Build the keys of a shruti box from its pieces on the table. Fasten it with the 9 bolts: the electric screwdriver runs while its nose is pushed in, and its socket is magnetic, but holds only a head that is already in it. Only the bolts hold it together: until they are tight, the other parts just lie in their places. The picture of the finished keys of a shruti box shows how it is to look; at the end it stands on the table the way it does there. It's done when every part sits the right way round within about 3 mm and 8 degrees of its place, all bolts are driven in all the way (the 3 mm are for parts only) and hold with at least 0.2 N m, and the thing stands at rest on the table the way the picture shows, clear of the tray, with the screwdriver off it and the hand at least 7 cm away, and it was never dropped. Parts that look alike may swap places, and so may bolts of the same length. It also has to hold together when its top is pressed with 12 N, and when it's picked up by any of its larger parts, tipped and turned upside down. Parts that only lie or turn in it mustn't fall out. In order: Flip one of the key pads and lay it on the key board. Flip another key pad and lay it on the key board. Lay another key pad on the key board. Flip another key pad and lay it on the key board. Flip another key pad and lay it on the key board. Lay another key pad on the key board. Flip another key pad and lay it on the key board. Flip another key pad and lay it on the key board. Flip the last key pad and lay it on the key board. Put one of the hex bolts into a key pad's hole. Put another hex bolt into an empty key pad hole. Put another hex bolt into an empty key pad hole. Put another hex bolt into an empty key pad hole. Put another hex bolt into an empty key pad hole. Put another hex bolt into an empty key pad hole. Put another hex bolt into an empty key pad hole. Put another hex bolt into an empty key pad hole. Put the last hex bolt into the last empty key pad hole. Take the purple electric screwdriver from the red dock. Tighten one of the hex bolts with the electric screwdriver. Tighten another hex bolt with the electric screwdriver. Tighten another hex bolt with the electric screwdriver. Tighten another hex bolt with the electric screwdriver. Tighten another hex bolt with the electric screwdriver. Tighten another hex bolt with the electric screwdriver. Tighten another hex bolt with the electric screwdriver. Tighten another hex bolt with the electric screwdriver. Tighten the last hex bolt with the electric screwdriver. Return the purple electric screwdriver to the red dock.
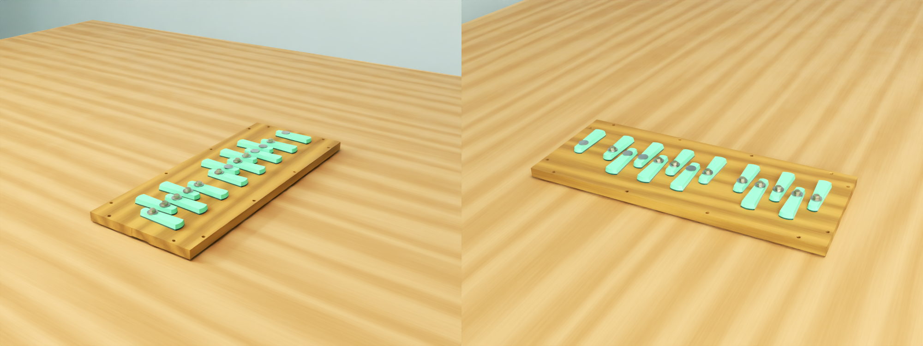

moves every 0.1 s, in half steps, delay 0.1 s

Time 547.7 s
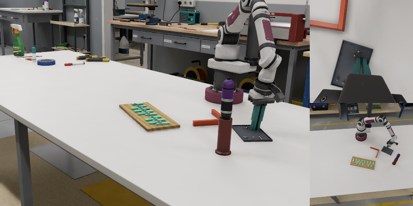C516 R592609565495598518595499530006

hold
hold
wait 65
R500496500
R502488501
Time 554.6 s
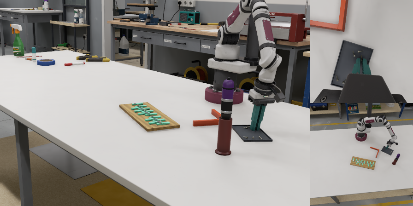C516 R592609565494598518595500530006

R494476501498500499500
R486462499496498499500
R468450499491494496500
R448442496485492494500
